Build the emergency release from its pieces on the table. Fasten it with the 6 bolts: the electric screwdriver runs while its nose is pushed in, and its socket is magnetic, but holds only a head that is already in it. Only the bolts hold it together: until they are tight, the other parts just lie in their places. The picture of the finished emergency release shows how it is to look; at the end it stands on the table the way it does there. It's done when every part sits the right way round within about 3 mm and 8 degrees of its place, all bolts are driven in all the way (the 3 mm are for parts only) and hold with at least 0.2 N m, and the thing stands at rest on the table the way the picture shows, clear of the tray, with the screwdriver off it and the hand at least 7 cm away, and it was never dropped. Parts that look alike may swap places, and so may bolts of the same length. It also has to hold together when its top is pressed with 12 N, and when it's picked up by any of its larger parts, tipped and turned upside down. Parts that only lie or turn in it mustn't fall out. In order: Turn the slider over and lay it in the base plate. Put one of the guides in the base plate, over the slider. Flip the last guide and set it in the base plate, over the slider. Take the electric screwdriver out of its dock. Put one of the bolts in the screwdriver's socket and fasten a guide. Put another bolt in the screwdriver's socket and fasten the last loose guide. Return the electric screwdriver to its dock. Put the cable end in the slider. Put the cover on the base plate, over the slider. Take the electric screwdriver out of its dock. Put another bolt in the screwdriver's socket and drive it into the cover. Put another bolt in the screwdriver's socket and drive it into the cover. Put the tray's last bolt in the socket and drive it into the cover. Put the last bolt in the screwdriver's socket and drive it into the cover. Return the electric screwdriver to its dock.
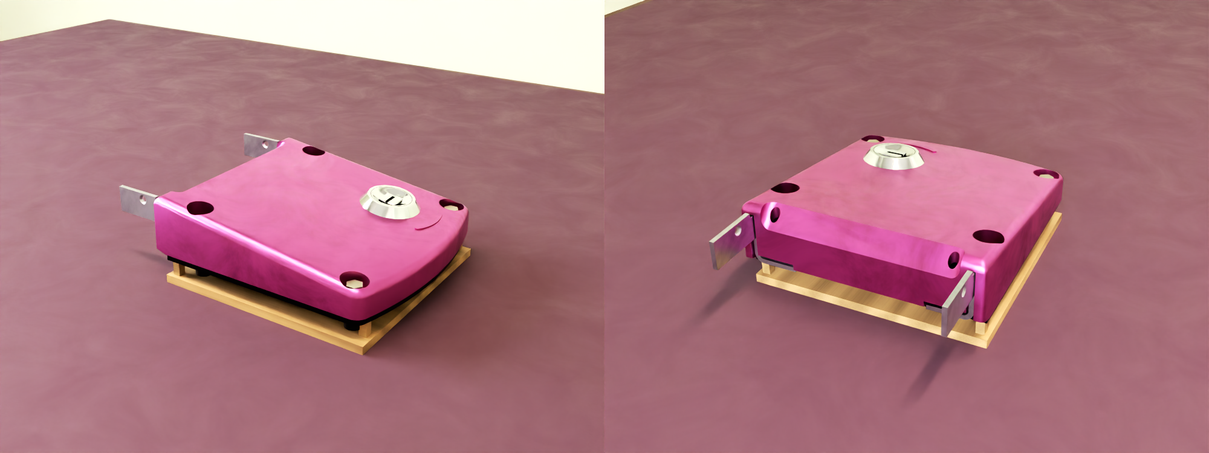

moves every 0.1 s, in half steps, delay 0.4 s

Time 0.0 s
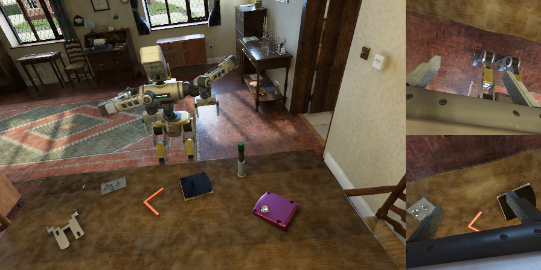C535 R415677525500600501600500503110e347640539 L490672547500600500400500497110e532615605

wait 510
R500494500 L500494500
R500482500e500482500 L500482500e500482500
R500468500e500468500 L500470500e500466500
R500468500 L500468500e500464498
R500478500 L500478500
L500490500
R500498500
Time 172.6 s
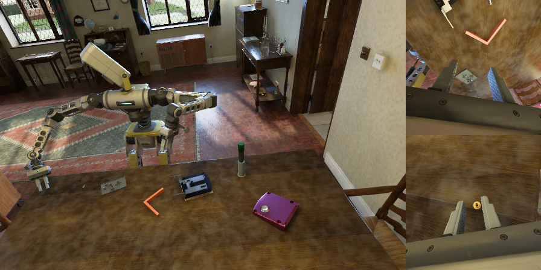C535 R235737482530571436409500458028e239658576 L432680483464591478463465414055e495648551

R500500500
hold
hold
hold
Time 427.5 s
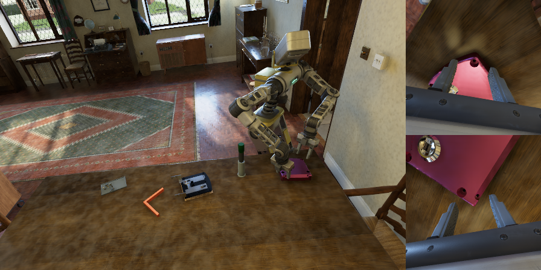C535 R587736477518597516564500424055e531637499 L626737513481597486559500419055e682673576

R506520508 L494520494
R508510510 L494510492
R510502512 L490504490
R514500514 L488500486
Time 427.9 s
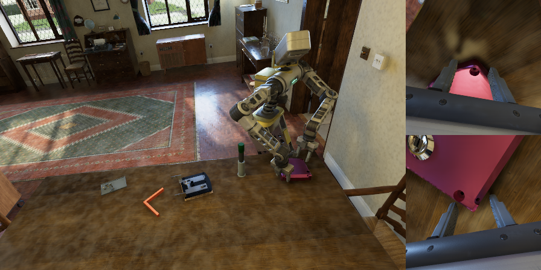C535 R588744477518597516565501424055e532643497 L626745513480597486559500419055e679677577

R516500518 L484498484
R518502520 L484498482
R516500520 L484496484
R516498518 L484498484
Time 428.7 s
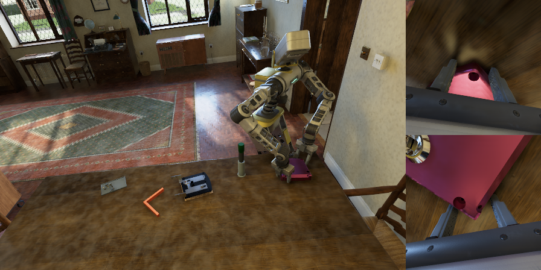C535 R589745478516598514564500423058e532644497 L625747512482598489558501419057e676677575

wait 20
R516492518 L482490484
R516482516 L482480486
R516466516 L482462488
R518454518 L482446488
R518450516 L482440490
R516452516 L480442490
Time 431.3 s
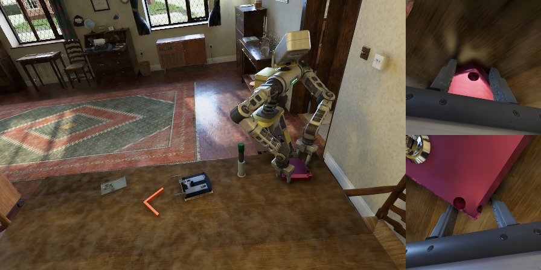C535 R589745478516598514564500423058e532644497 L625747511482598489558501418058e676677575

R516460516 L482452490
R516472518 L484464490
R516484518 L484474488
hold
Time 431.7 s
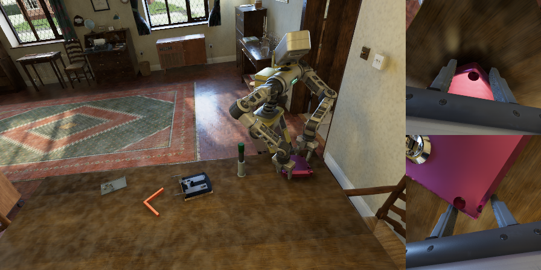C535 R589737478516598514564500423059e531637498 L625739511483598489558501419058e678673574

hold
hold
hold
hold
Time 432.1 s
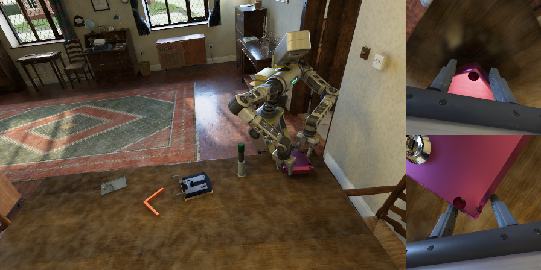C535 R589730478516598514564500423059e531633500 L625732511483598488559501419058e680670574

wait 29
R522496520 L488486490
R532488524 L498480492
R546478528 L514470496
R560468535 L530460502
R570460537 L542452504
R576454537 L548448504
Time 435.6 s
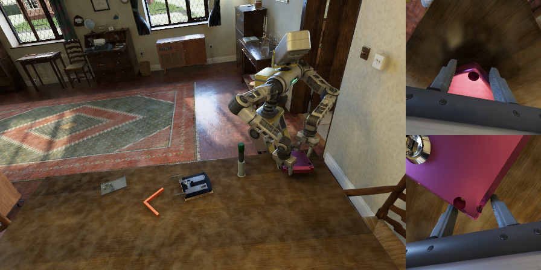C535 R589730478516598514564500423059e531633500 L626732512483598489558501419058e680670574

R578454537 L548446506
R582454537 L548446506
R582454537 L548446506
R580452535e536574476 L548446504
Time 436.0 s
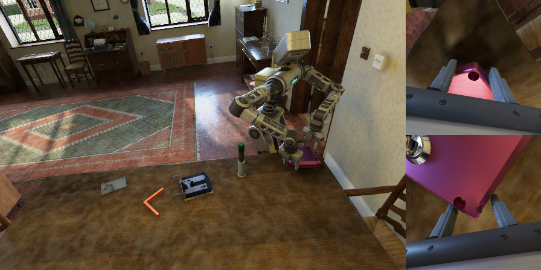C535 R601722482516598514564501423059e531637498 L637724515483598488558501419058e691666578

R578454535 L546446504
R578456537 L546448504
R578458537 L548448504
R578454535 L550446502
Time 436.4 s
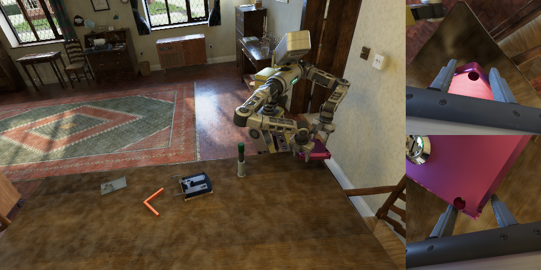C535 R613713485515598514564501423059e534648495 L649715519483598489558501419058e699662583

R576454533 L548446502
R570458533 L542450500
R562466531 L532458498
R550474526 L518466494
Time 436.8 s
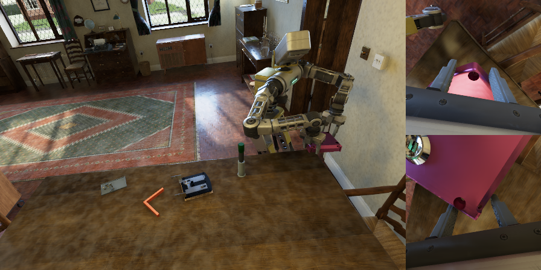C535 R628703489515598514564501423059e549664489 L664705523483598489558501419058e709656592

R536482524 L504476492
L492484488
hold
R514496518
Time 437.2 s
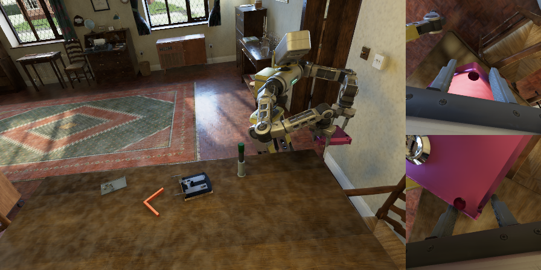C535 R638696492515598514564501423059e562668486 L675698525483598489558501419058e714653597

hold
B499500502
R520496520506494494500 L488492490492496506500 B494500510
R532496524506490494500 L496492498492492506500 B486500523
R545496533506486494500 L508490510492488506500 B478499538
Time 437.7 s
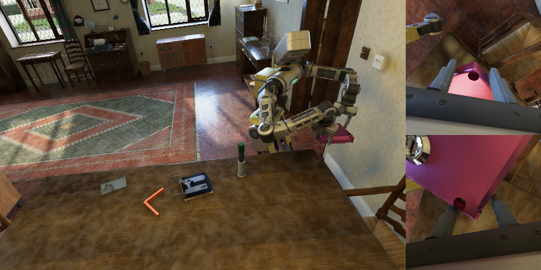C535 R639695492515598514564501423059e564668485 L676697525483598489558501419058e714652597

R554496540506484492500 L515490519492486506500 B471499551
R555496542507484492500 L515490519492486505500 B465498561
R549496544507484495500 L512490518491486505500 B460498568
R540496543507486495500 L506490511491488505500 B458497573
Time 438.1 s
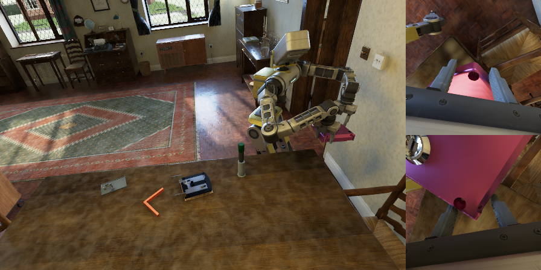C535 R646695499514598516571501429059e572670486 L679697536484598487566501425058e712653610

R527496537507488495500 L500492502 B457497573
R515496529 L494492490493494502500 B459497571
R503498522508494494500 L490492480 B463498565
R495498513509498495500 L489492470491500501500 B468498556
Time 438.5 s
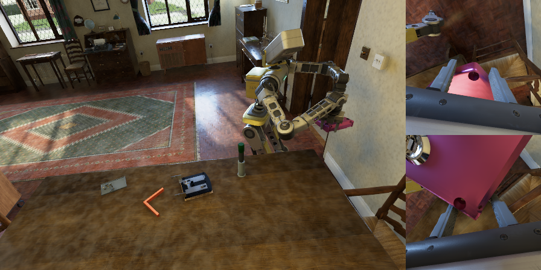C535 R659696521509598519586502448059e588671491 L682697565487598483582501443058e702653639

R488498503508500497500 L489492457490504502500 B474499545
R481496493508502497500 L484492447490506502500 B482499532
R475498487508504498500 L483492440492508502500 B491500517
R472498481508508498500 L482492434492510502500 B496500505
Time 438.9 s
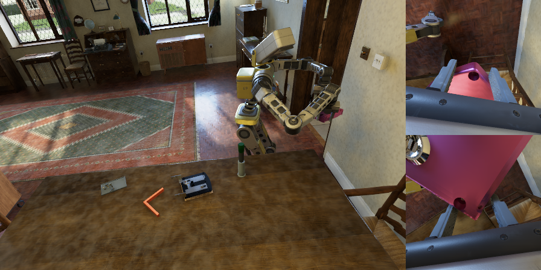C535 R662696547505598520595501470059e602671503 L674697594492598481593501464058e673653676

R472498484509506496500 L484492437492510502500 B496500500
R479496497509504496500 L483492450490506501500 B490500499
R488496509 L485490466 B484500500
R494494518 L487490474490500501500 B478500500
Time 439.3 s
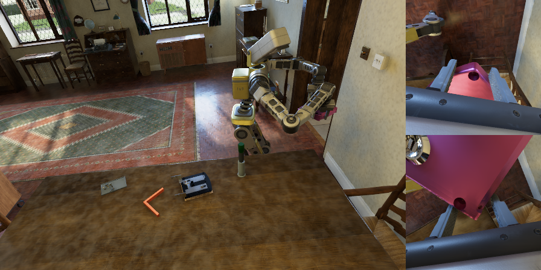C535 R657695548505598520595501470059e599670503 L669697595491598481593501464058e665653678

B473500500
B467500500
B462500500
B458500500
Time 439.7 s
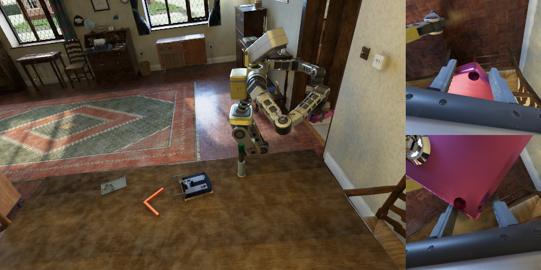C535 R647695544506598520594501465059e584668500 L662697591490598482591501459058e659653672

B454500500
B450500500
B446500500
B442500500
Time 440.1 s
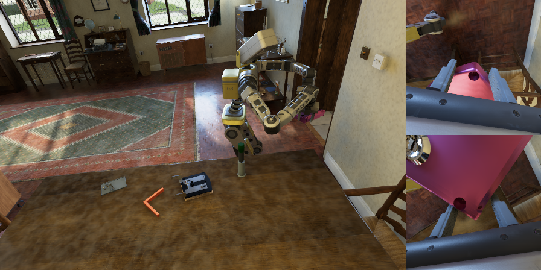C535 R631695547506598520594501465059e569668503 L646697594490598482591501459058e643653675

B438500500
B435500500
B433500500
B431500500
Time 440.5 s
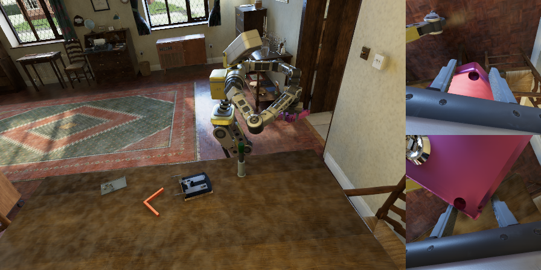C535 R608695551506598520594501465059e546668508 L623697598490598482591501459058e621653680

B429500500
B427500500
B426500500
B426500500
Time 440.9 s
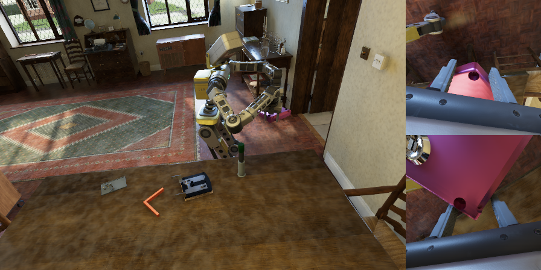C535 R580695557506598520594501465059e518668513 L595697604490598482591501459058e592653685

L493492480 B425500500
B425500500
B426500500
B427500500
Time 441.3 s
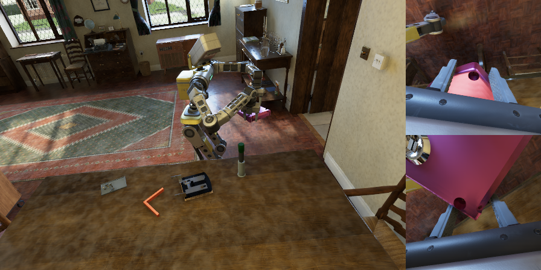C535 R549695563506598520594501465059e487668519 L564697610490598482591501459058e561653691

B428500500
B430500500
B432500500
B435500500
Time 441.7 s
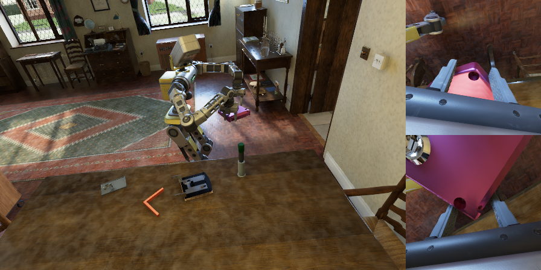C535 R517695569506598520594501465059e455668526 L532697616490598482591501458058e530653698

B438500500
B441500500
B444500500
B448500500
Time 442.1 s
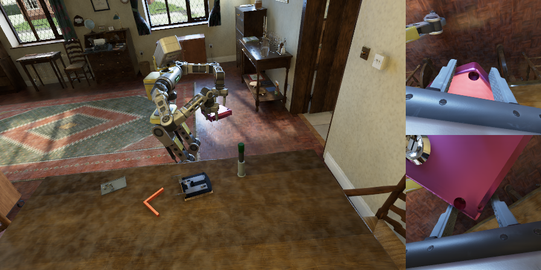C535 R488695575507598520594501465059e426668532 L503697622490598482591501458058e501653704

B453500500
B457500500
B462500500
B467500500
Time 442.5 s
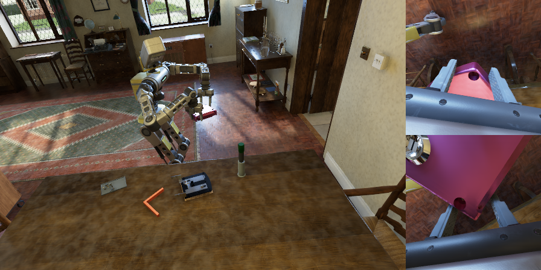C535 R467695580507598520594501465059e408668535 L482697626490598482591501458058e482653707

B472500500
B476500500
B482500500
B488500500
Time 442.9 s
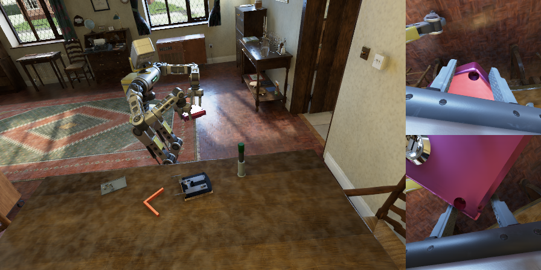C535 R448695583507598520594501465059e386668540 L463697630490598482591501458058e460653712

B493500500
hold
hold
hold
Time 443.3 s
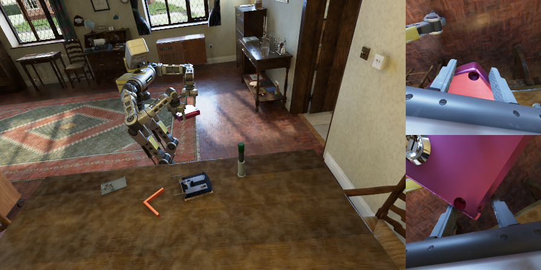C535 R440695585507598520594501465059e379668541 L455697632490598482591501458058e453653713

hold
hold
hold
hold
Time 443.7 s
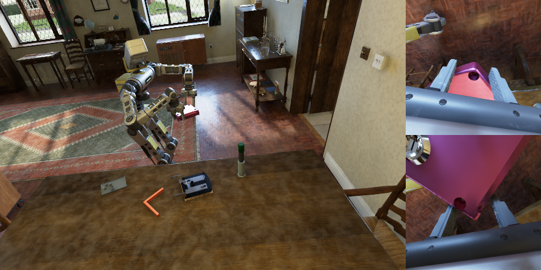C535 R439695585506598520594501465059e377668541 L454697632490598482591501458058e452653713

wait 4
R500498521508496498500 L492490479 B503500495
R495498516 L488490472492500502500 B508500488
R492498507508500498500 L487492462492502502500 B513500479
R487498502508502498500 L485494457490504501500 B518499472
R483496502509502496500 L481492456490504501500 B523499464
R483496502508502497500 L479492458490504502500 B527499457
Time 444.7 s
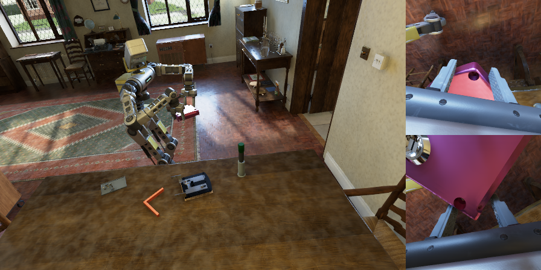C535 R439695585507598520593501464059e377668541 L454697631490598482591501458058e452653713

R484498506508502497500 L480492459492506503500 B532499449
R484498506508502497500 L477492462492506503500 B536498443
R484498507508502495500 L476492463492504503500 B539498437
R487498508508502496500 L474492466490504503500 B542497433
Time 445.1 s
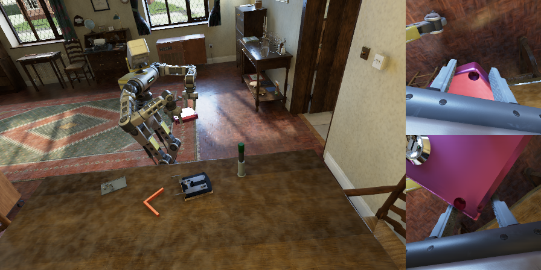C535 R436695573509598519588501453059e368666536 L456697618488598483585501447058e462652699

R490496512505500495500 L473492470491502504500 B545497428
R493496511505500495500 L474492471493502505500 B548497424
R496498513507500493500 L472492475493502507500 B549497421
R498498514 L472492479 B551496419
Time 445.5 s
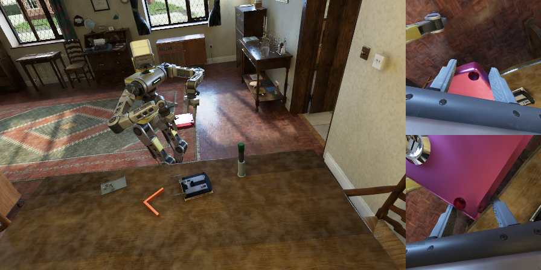C535 R429695554513598517576501435059e354663531 L459697593485598486572502430058e478652672

R501496514506498494500 L473492483494500506500 B552496417
R506498514 L474494484494500506500 B552496416
R509498515 B552496416
B552496417
